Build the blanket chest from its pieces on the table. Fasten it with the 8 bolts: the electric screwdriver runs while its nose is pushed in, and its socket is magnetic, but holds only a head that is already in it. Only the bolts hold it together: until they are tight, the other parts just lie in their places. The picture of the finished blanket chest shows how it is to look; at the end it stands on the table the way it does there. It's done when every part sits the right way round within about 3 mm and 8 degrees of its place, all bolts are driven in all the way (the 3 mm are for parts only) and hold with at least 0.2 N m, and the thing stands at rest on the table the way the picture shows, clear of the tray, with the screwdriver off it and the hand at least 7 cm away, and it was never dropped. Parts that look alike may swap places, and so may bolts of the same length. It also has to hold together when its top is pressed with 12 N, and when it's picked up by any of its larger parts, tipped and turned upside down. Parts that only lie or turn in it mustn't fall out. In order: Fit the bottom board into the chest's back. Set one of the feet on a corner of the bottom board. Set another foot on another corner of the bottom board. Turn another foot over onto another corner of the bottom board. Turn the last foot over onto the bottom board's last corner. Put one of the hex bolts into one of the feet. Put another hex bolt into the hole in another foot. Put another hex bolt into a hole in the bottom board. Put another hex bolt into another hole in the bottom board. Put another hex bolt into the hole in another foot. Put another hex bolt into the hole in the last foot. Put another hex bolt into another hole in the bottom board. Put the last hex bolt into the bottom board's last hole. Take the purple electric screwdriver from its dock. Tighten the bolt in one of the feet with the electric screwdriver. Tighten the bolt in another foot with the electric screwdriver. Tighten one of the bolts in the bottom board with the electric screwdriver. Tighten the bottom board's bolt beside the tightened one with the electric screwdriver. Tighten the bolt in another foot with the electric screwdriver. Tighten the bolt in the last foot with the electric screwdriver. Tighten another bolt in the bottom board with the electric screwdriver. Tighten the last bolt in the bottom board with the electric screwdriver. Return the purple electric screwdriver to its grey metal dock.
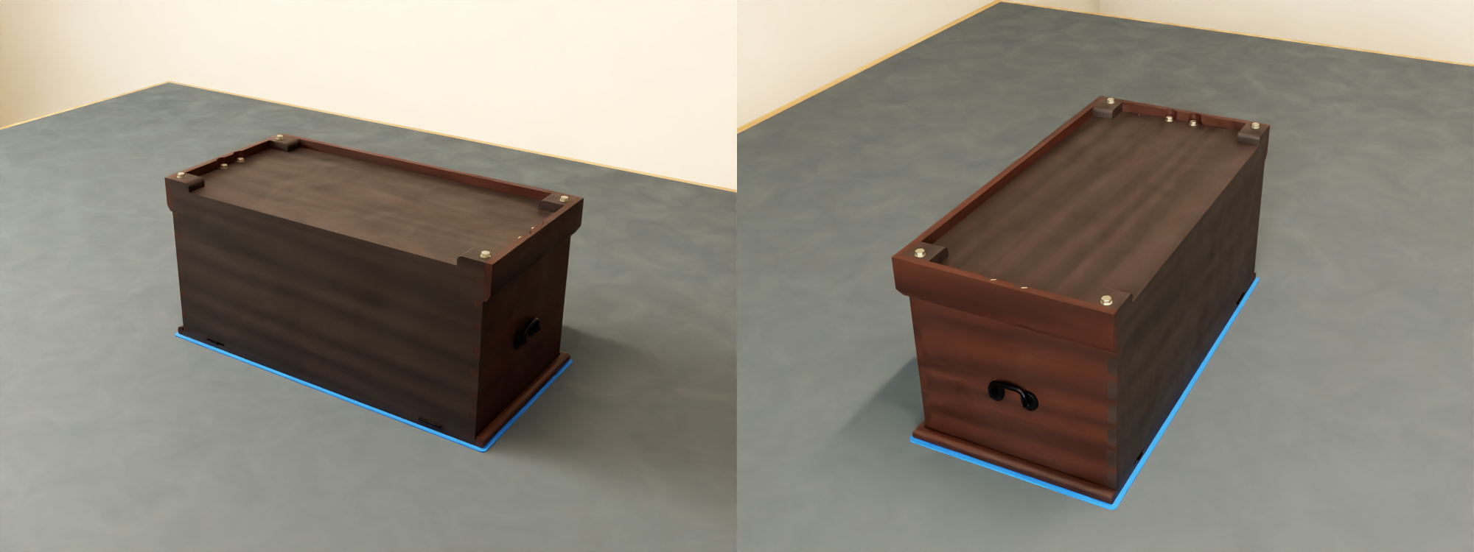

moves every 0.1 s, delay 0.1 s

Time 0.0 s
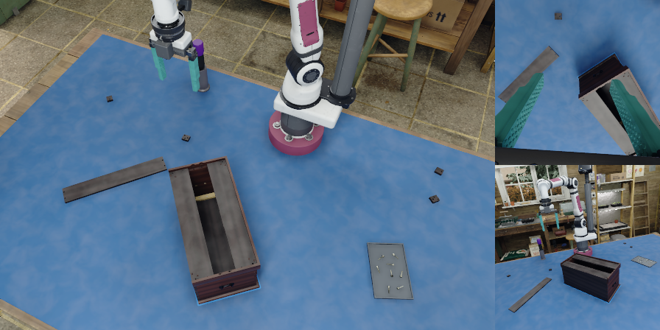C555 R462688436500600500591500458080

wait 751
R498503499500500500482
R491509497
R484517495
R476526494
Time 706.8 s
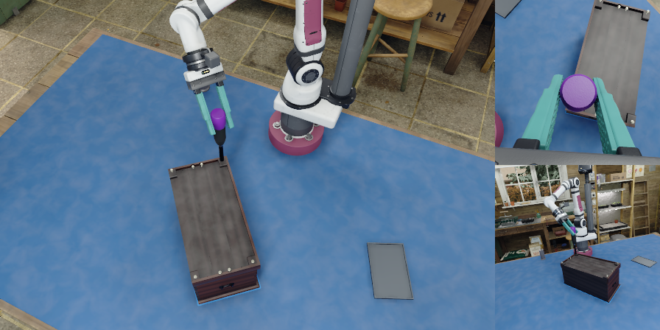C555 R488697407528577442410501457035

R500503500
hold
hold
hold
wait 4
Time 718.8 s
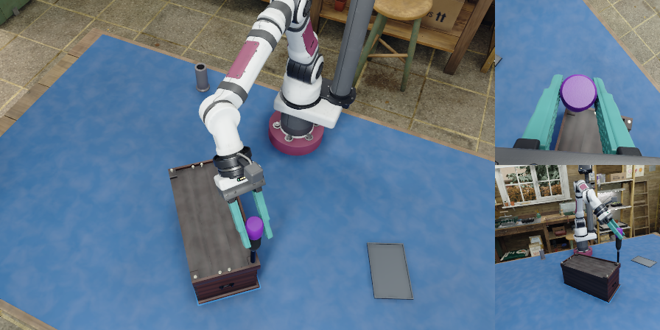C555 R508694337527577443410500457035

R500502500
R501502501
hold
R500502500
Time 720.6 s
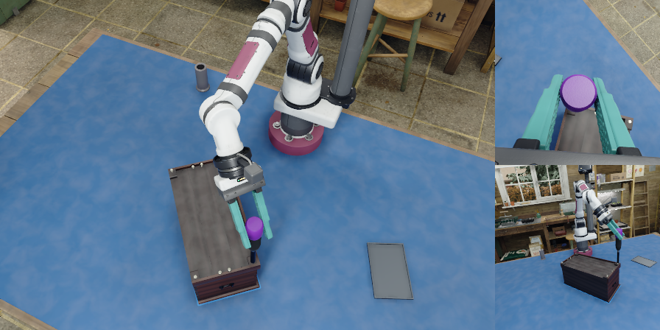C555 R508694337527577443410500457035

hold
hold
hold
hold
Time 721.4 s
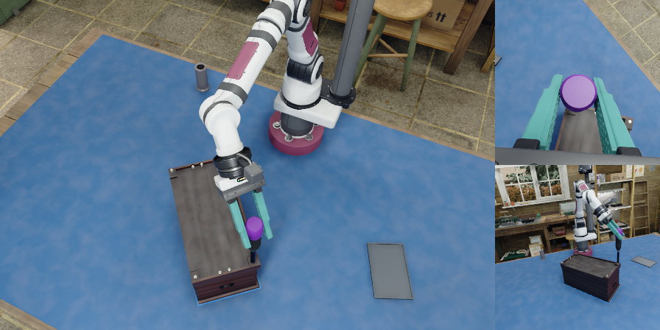C555 R508694337527577443410500457035

hold
hold
hold
hold
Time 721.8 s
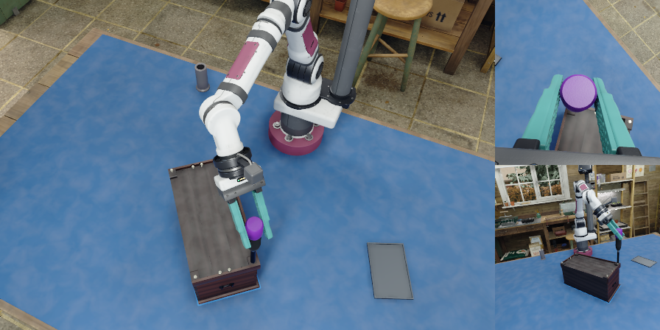C555 R508694337527577443410500457035

hold
hold
hold
hold
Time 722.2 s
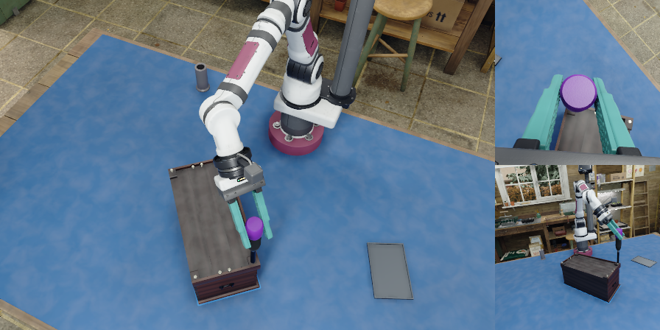C555 R508694337527577443410500457035

hold
hold
hold
hold
hold
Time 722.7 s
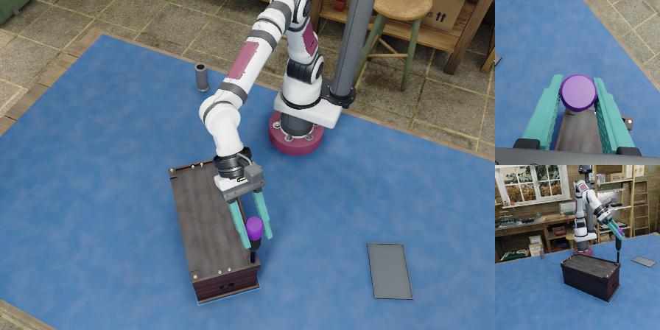C555 R508694337527577443410500457035

hold
hold
hold
hold
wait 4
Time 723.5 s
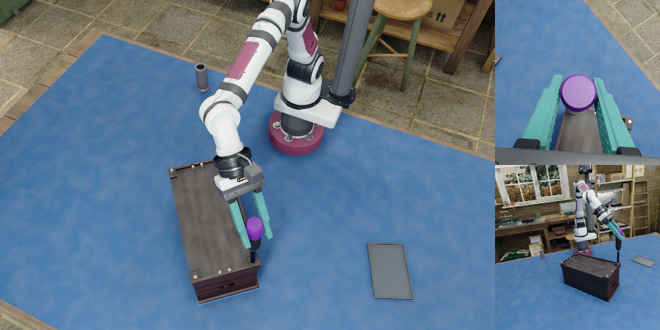C555 R508694337527577443410500457035

hold
hold
hold
hold
hold
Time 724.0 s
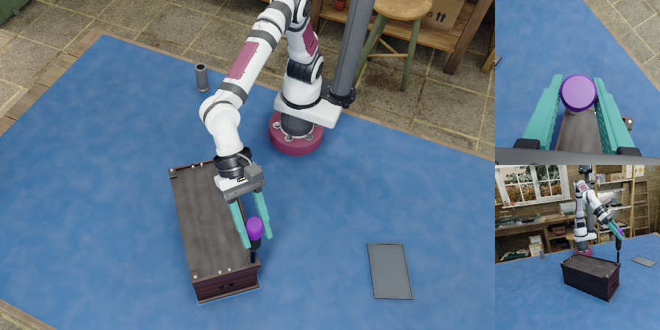C555 R508694337527577443410500457035

hold
hold
hold
hold
hold
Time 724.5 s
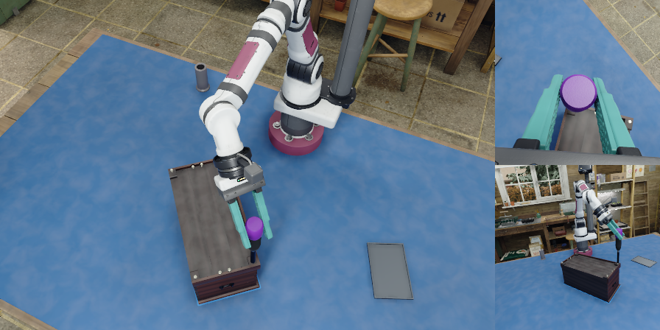C555 R508694337527577443410500457035

hold
hold
hold
R500503500
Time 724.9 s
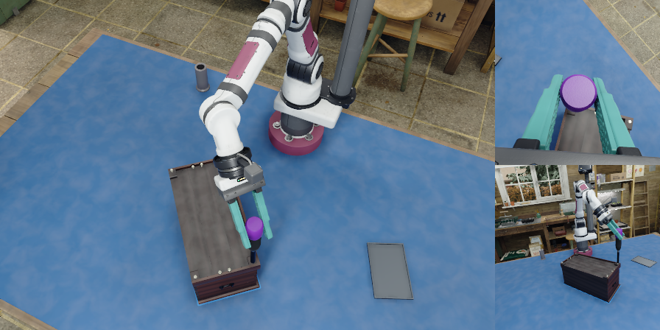C555 R508694337527577443410500457035

R500504500
R500504500
R500504500
hold
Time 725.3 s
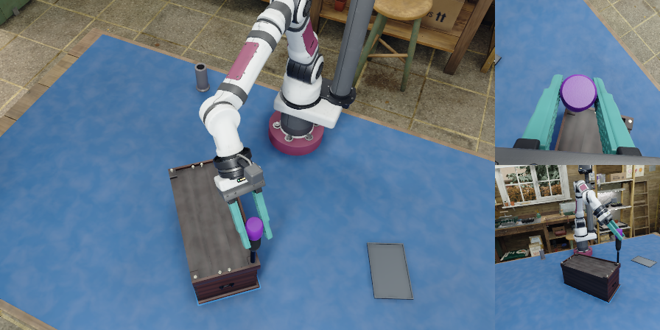C555 R508695338527578443410500457035

hold
hold
R499504500
hold
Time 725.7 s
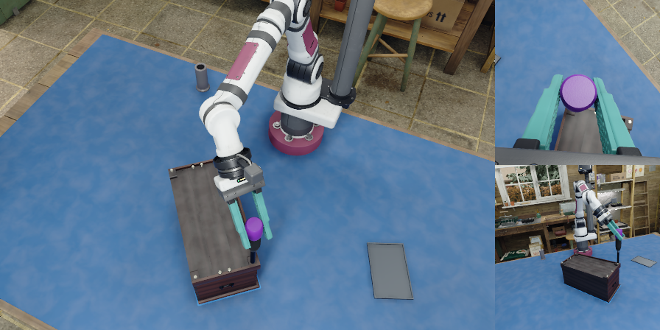C555 R508695338527578443410500457035

hold
hold
hold
hold
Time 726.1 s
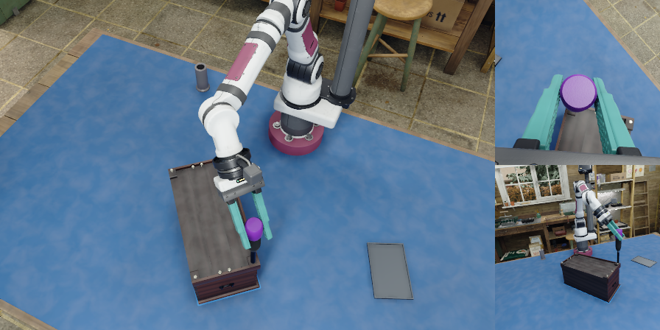C555 R508695337527577443410500457035

hold
hold
hold
hold
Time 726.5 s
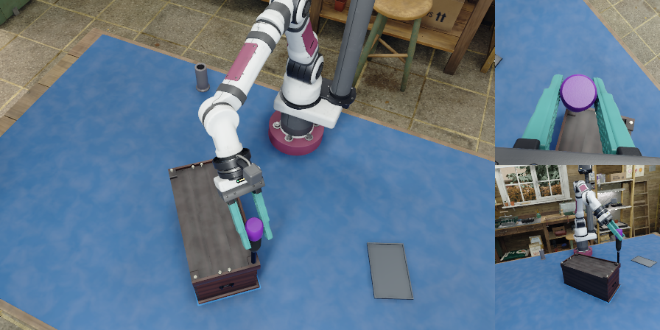C555 R508695337527577442410500457035

R501503500
hold
hold
hold
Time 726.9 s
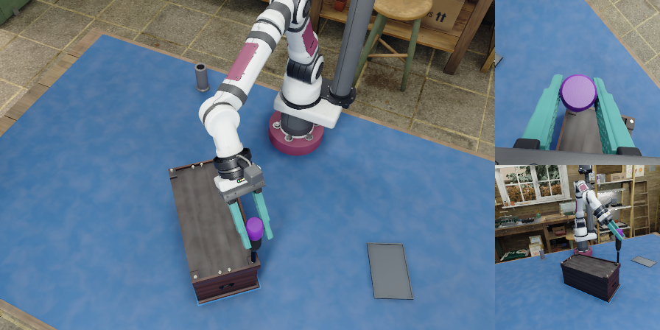C555 R508695337528577443410501457035

hold
hold
hold
hold
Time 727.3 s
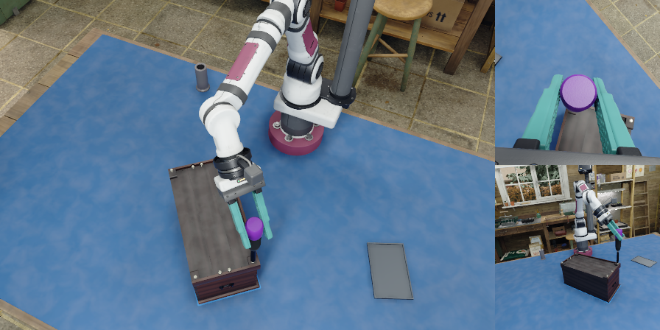C555 R508695337528577443410501457035

hold
hold
hold
hold
